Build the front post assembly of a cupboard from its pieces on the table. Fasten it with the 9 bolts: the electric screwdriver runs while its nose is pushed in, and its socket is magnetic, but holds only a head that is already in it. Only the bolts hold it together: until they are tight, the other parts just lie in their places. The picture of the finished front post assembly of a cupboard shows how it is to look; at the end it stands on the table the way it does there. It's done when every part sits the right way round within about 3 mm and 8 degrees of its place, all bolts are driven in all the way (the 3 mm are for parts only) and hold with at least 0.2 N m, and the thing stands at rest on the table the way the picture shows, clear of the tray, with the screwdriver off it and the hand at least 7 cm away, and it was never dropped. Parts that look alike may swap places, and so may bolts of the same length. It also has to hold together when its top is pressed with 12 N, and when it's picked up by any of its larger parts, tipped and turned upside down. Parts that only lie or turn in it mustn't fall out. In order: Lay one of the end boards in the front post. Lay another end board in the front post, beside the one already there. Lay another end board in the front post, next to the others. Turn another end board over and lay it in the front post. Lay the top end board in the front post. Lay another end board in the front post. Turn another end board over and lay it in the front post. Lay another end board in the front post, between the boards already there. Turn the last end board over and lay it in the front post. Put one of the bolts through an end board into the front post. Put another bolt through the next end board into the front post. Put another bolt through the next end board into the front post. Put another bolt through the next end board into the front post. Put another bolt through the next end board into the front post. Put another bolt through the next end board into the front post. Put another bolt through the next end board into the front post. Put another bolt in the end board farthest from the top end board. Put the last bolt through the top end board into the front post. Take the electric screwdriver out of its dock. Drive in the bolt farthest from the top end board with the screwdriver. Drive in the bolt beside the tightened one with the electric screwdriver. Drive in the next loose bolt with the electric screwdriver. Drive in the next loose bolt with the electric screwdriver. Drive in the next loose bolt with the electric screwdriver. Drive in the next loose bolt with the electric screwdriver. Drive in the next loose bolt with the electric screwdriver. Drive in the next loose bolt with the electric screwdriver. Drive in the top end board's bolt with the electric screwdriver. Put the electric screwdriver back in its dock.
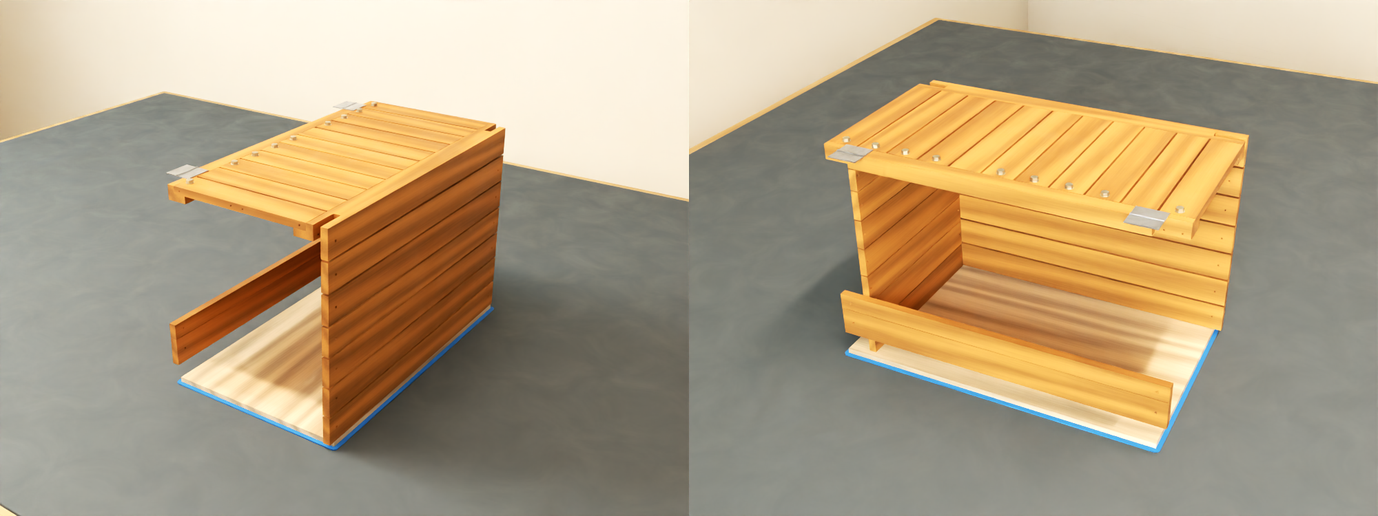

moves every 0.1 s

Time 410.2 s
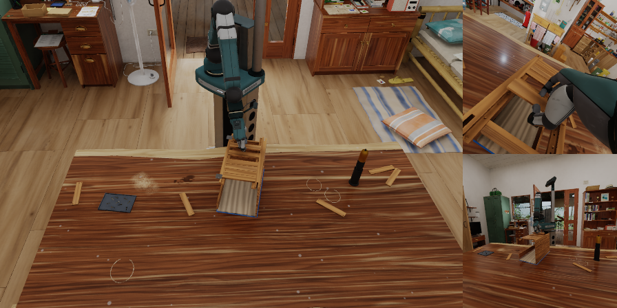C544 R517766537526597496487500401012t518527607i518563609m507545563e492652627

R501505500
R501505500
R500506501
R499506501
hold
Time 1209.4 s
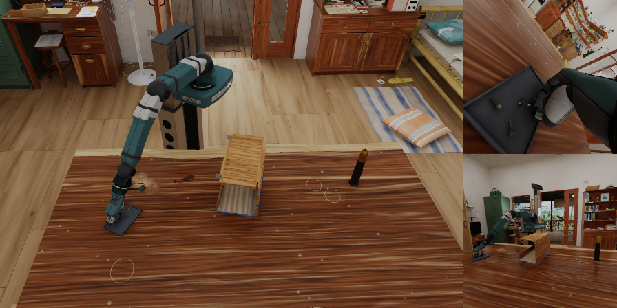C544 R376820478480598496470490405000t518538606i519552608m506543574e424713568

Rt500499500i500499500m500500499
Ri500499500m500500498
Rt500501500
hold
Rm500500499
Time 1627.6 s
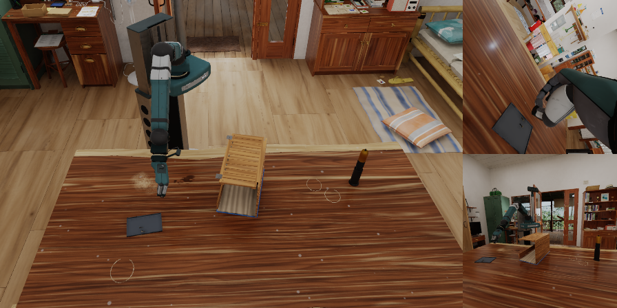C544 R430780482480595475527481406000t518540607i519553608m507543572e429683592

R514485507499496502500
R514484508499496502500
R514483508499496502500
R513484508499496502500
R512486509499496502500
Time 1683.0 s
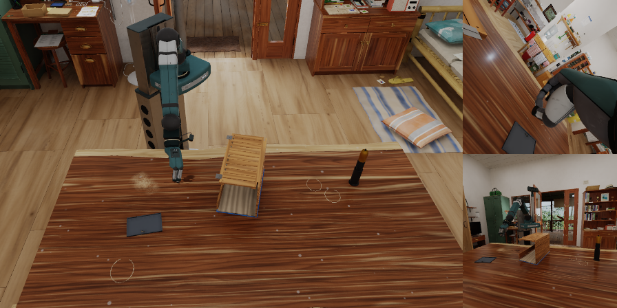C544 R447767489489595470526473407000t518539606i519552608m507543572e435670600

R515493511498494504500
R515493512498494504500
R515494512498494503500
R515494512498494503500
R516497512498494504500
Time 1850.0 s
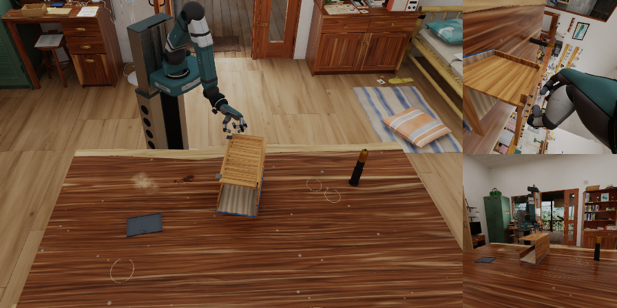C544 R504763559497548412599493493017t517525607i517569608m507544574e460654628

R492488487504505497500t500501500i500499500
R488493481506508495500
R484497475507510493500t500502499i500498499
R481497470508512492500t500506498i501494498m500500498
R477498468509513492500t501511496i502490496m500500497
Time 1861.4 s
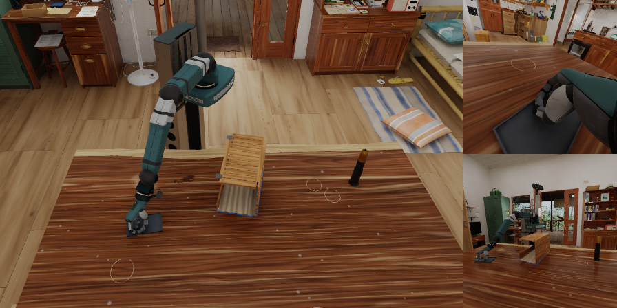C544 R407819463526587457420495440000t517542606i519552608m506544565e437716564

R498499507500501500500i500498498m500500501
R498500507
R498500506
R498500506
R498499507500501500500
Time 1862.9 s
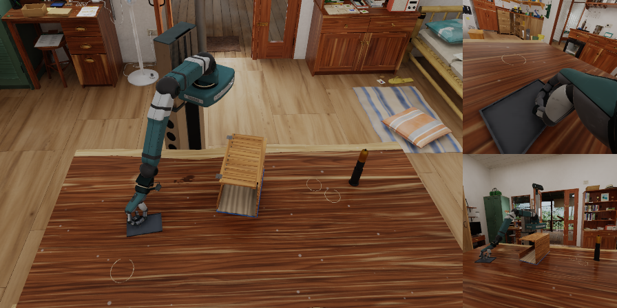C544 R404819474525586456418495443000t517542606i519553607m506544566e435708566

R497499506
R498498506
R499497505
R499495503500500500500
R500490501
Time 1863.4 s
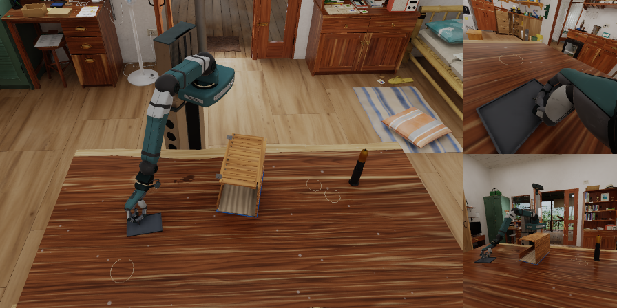C544 R403817476524586456417495444000t517542606i519553607m506544566e434706567

R500484499
R501479499
R501478500
R500480500
R500483500
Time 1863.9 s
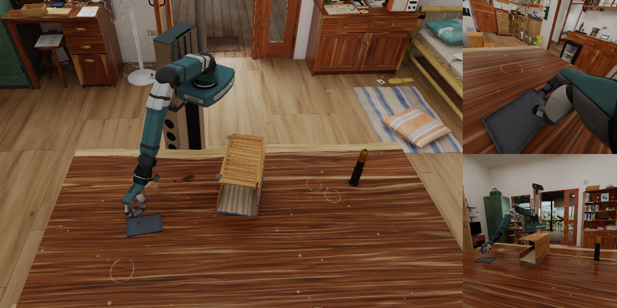C544 R403807476524586456417495444000t517542606i519553607m506544566e435698569

R500488501
R500493501
hold
hold
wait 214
R500500500501499501500t501507496i501493497m500500501
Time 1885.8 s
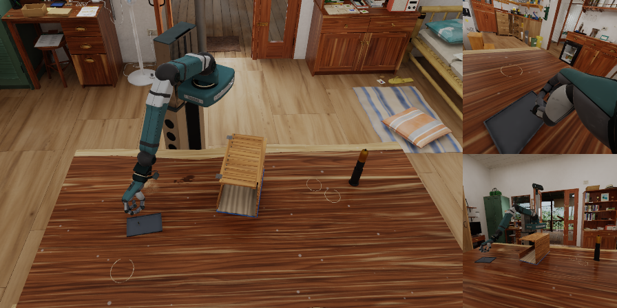C544 R403804476524586456417495444000t517542606i519553607m506544566e435695570

R499500499502497503500t503514491i503487492
R499501499503494506500t502513492m500500501
R498503498505491509500t501507495i501494496m500499503
R497504498506489510500t501498499i500502500m500498504
R497504498507488511500t500495501i499505501m500498505
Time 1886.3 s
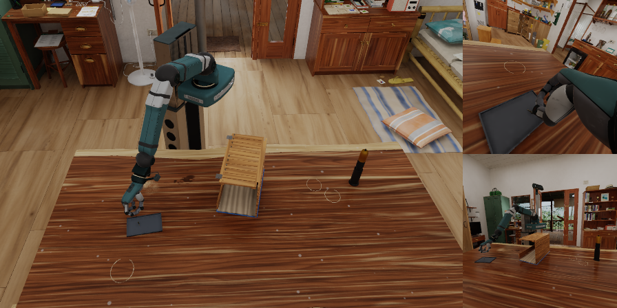C544 R402806476518592466426490433000t518542606i519552607m506543569e435696570

R497504498506488512500t500494501i499506501
R497505498506487512500m500500502
R497505497507487512500t500496500i500503500m500501502
R497505497507487511500i500502500
R497505498507487511500t500497500i500502500
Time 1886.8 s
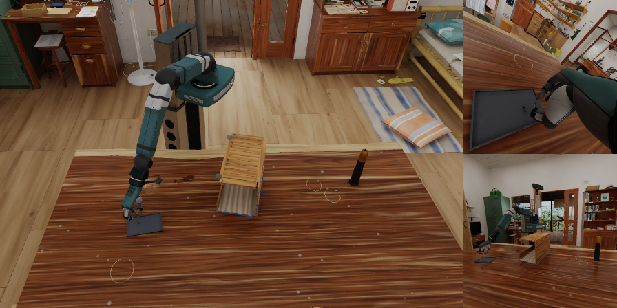C544 R400808475504598481447486416001t518535606i518559608m506543573e435700569

R498506498506487511500m500501501
R498505498506487511500t500498500i499502500
R498504499506488510500
R499504499505490508500
R499503499503493506500
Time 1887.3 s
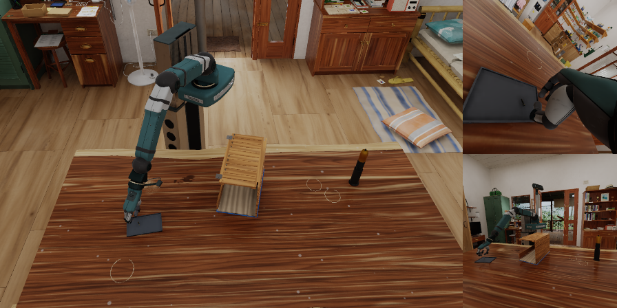C544 R398811475489599492469488405005t517532606i518562608m506543574e435703568

R499502499502495504500
hold
hold
hold
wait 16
R503502500
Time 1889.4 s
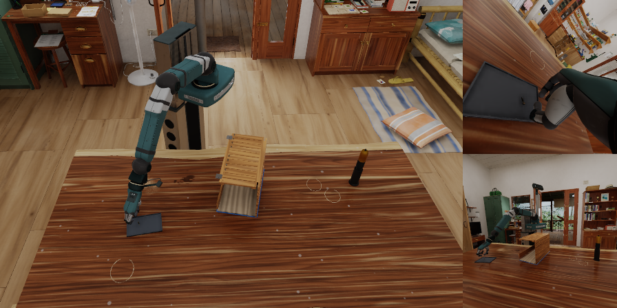C544 R398812474486599493474489404005t517532606i518562608m506543574e435704567

R509507498500499500500
R511511498500498500500
R508511499
R504509500500499500500
R502508500
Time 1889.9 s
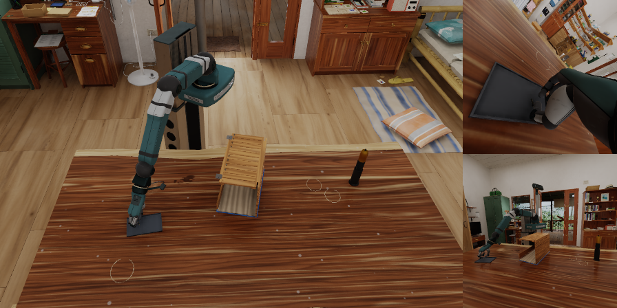C544 R401816474486599493476489404005t517532606i518562608m506543574e436707566

R501508500
R501508500
R500506500
R500503500
hold
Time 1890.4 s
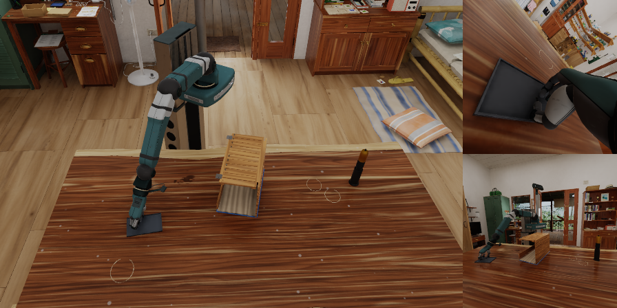C544 R402820474486599493476489403005t517532606i518562608m506543574e436710566

hold
Rt500499500
hold
hold
Rt500499501
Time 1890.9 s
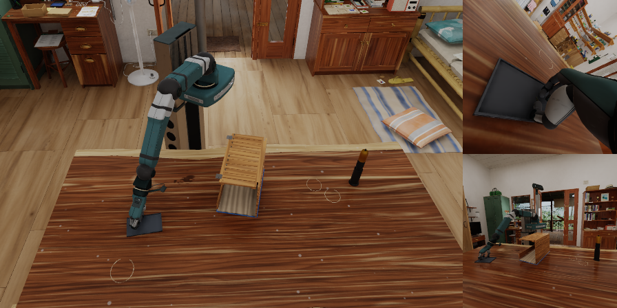C544 R402820474486599493476490403005t518533606i518562608m506543574e436710566

hold
Rt500498501
hold
hold
hold
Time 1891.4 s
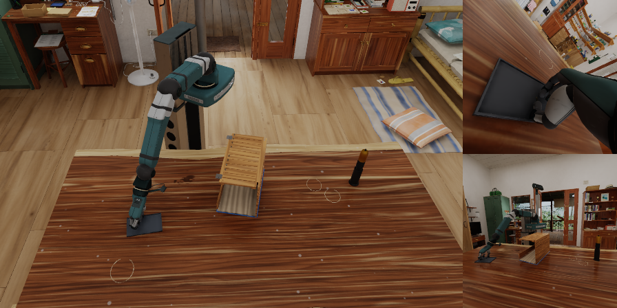C544 R402820474486599493476490403005t518532606i518562608m506543574e436710566

hold
hold
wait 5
Rt500503501i501495500
Rt500504500
Ri501495500
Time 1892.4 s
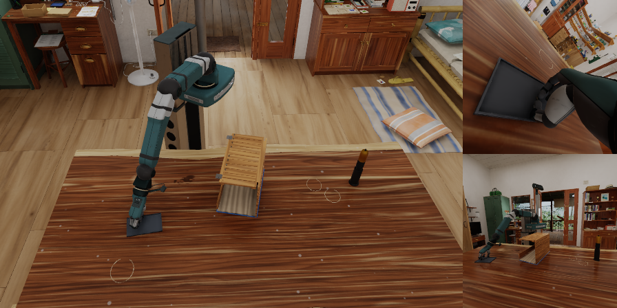C544 R402820474486599493476490403000t518535607i519557608m506543574e436710566

Rt500503500i501495500
Ri500495500
Rt500498500i500497500
Rt500499499i500499499m500500499
Rt500500499i500499499m500500498
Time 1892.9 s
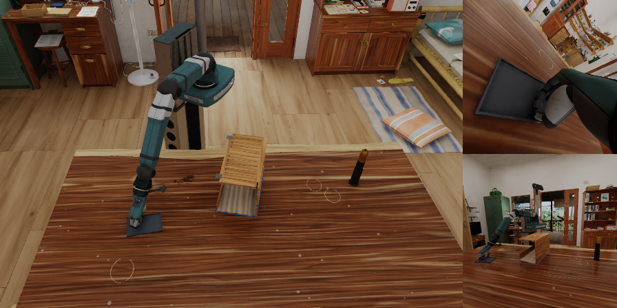C544 R402820474486599493476489403000t518536606i519553608m507543574e436710566

hold
hold
Rm500500499
hold
hold
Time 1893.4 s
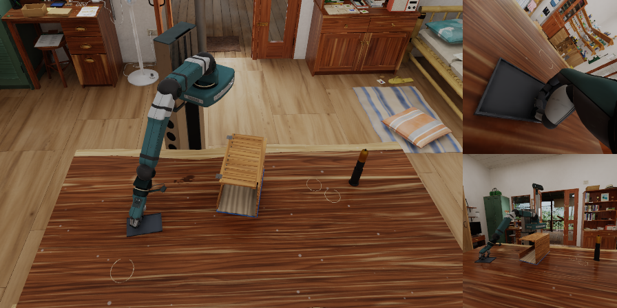C544 R402820474486599493476489403000t518537606i519552607m507544572e436710566

hold
hold
hold
hold
Rt500501500i500499500
Rm500500499
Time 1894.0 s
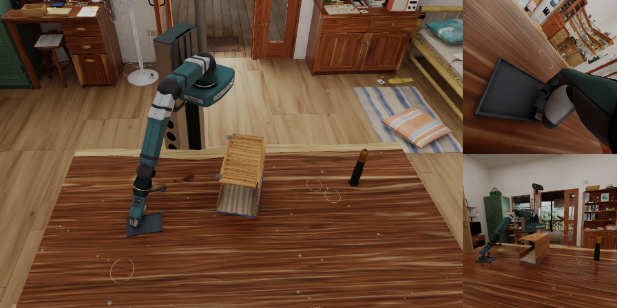C544 R402820474486599493476489403000t518537606i519552607m507544572e436710566

hold
Rt500501500
R500500499
Ri500499500
R500500500
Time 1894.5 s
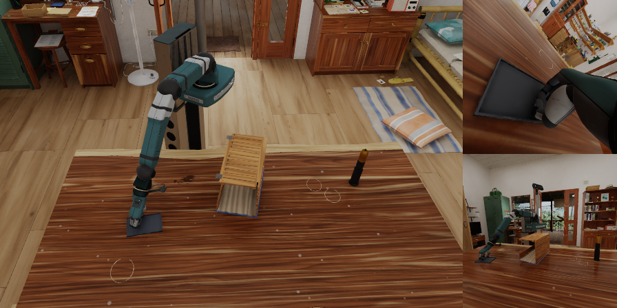C544 R402820473486599493476489403000t518537606i519551608m507544571e436710566

Rt500501500
hold
hold
hold
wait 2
R500499500
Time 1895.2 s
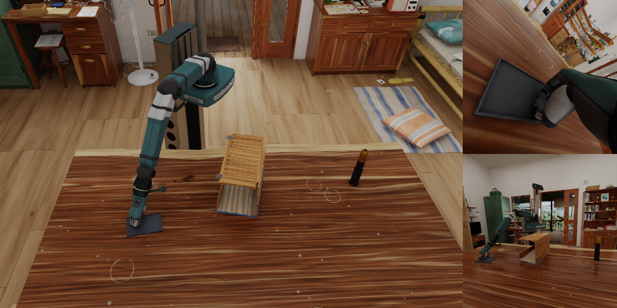C544 R402820474486599493476489403000t518538606i519551608m507544571e436710566

R500498500
R500497500
R500497501m500500501
R500496501
R500494501
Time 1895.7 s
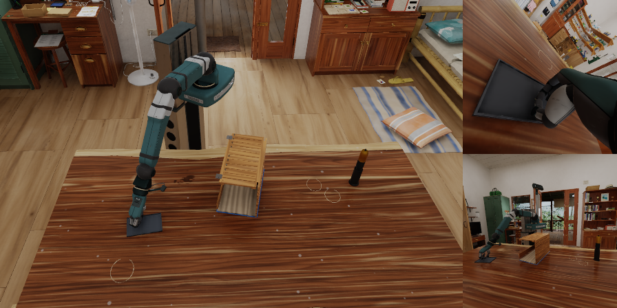C544 R402818474486599493476489403000t518538606i519551608m507543571e436709566

R500493501
R499494500
R499497500
R500499500
hold
hold
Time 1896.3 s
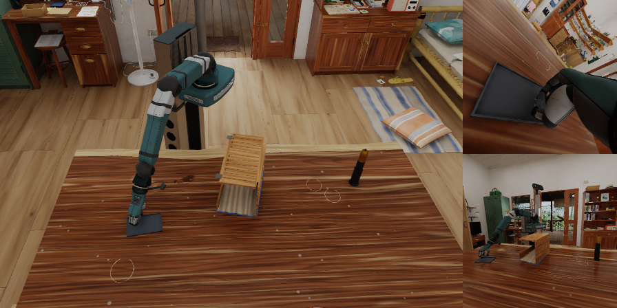C544 R402816474486599493476489403000t518538606i519551608m507543572e436707566

hold
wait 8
R500497504
R500492510500501500500
R500486518
R499482525500502500500
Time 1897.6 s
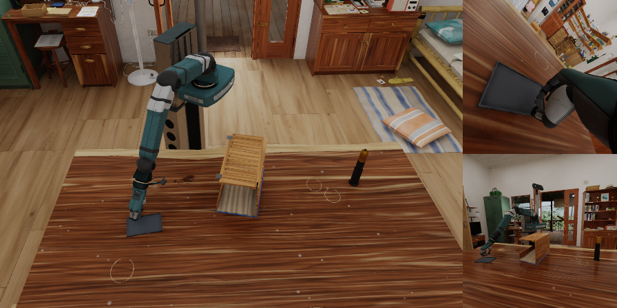C544 R402812479485599492475489404000t518538606i519551608m507543572e436701568

R499480528
R499480528501502500500
R500483524
R500488519501501500500
R500493512
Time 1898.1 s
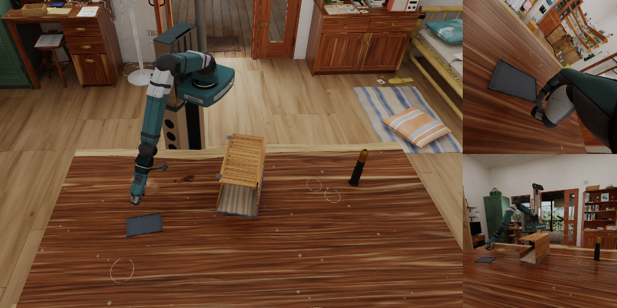C544 R402803492485599493473489404000t518538606i519551608m507543572e436686574

R500497506
hold
hold
hold
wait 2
R501500500 B496500503
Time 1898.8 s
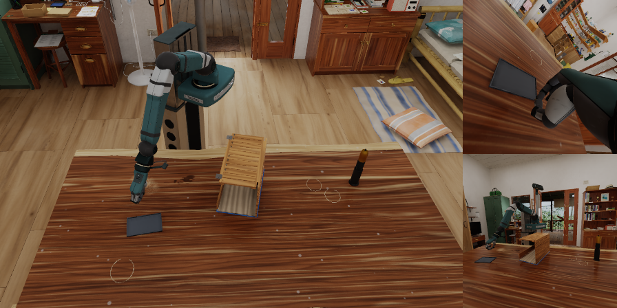C544 R402803493485599494473490404000t518538606i519551608m507543572e436684574

R505500499 B485500510
R511500497500498500500 B469499520
R517499496500497500500 B455499529
R520499497500496500500 B447498534
R517500498500497500500 B445498536
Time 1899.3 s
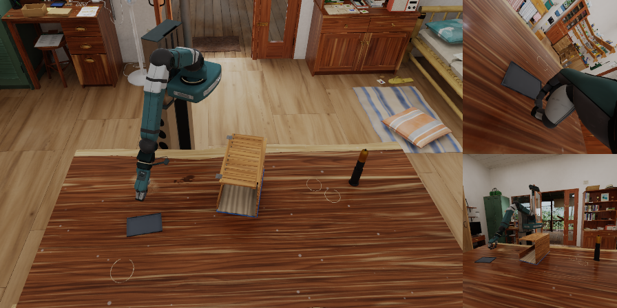C544 R407803496486599492487490401000t518538606i519551608m507543572e430684580

R512500498 B449498533
R501500499 B459499525
R492500500500502500500 B473500516
R484501501500503500500
R481501501500504500500
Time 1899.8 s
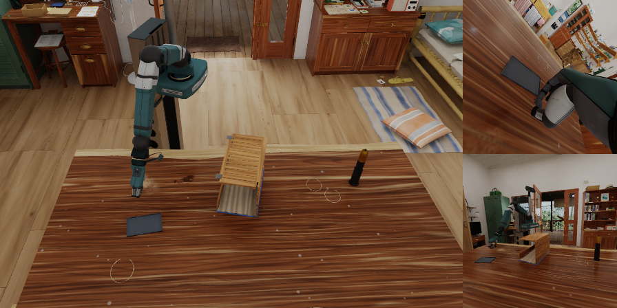C544 R400803500487599491491490401000t518538606i519551608m507543572e419684587

R484500501500503500500
R489499501500502500500
R493499501
hold
hold
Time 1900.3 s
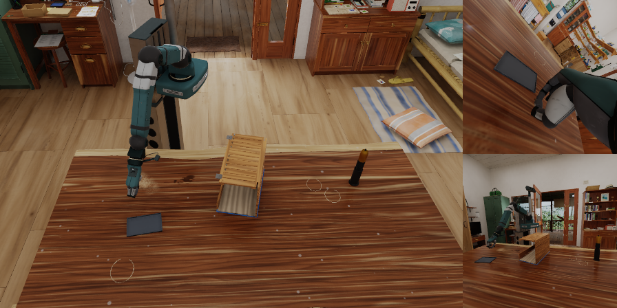C544 R396803501487599491488490401000t518538606i519551608m507543572e416684587

R499500500
hold
hold
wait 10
R499504500500501499500
R498510500501503497500
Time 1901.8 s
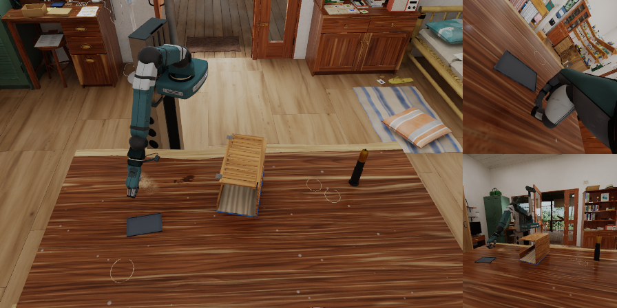C544 R396804501488599492487490401000t518538606i519551608m507543572e416685587

R497515500501506495500
R496519499501507494500
R497520500501507494500
R498519500501506495500
R498515500501504497500
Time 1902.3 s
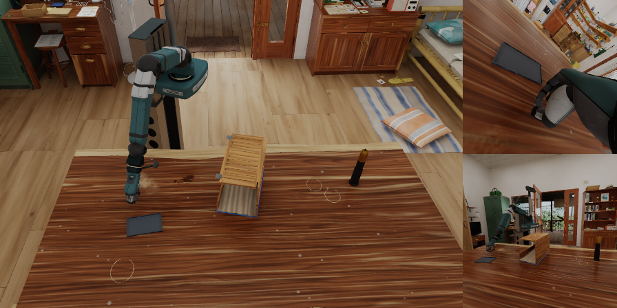C544 R394814501497600495475494403000t518538606i519551608m507543572e414692584

R499511500500502498500
R500508500500501499500
R501507500500501499500
R500506500
R500506500
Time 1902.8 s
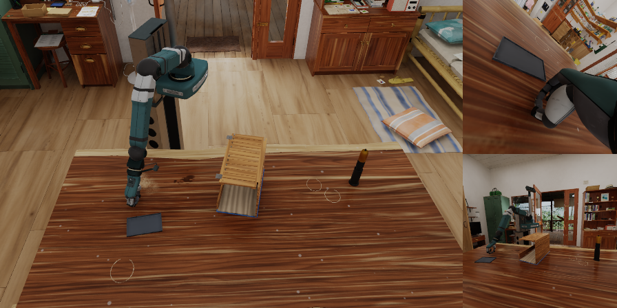C544 R394818500499600495473495404000t518538606i519551608m507543572e414696583

R500507500
R500507500
R500505500
hold
hold
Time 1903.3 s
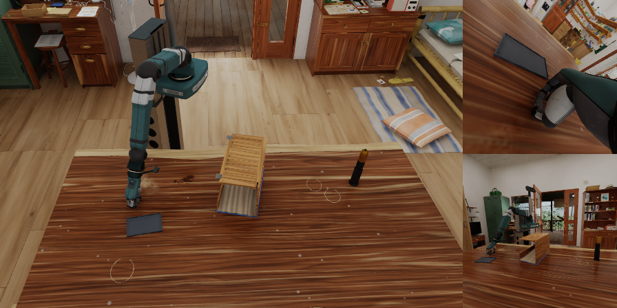C544 R394821500498600495473495404000t518538606i519551608m507543572e414699582

hold
hold
hold
hold
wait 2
Rt500499500i500501500
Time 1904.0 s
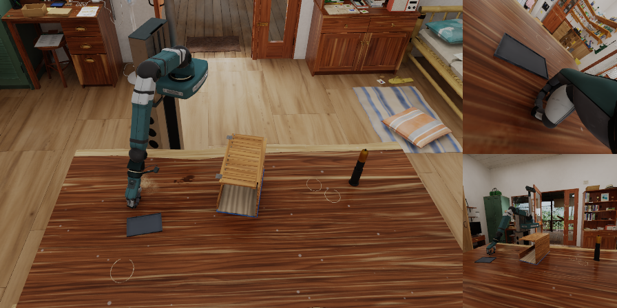C544 R394821500498600495473495404000t518538606i519551608m507543572e414699582

Rt500496500i500504500
Rt500495501
Rt500498500i499506500m500500501
Rt500501500m500500502
hold
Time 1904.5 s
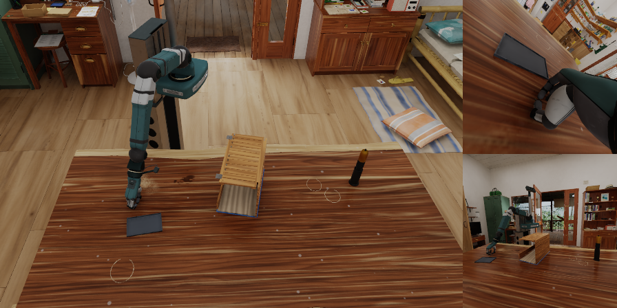C544 R394821500498600495473495404001t518535606i519557608m507543573e414699582

hold
hold
R500499500
R500496499m499500501
R500493499
R500489500
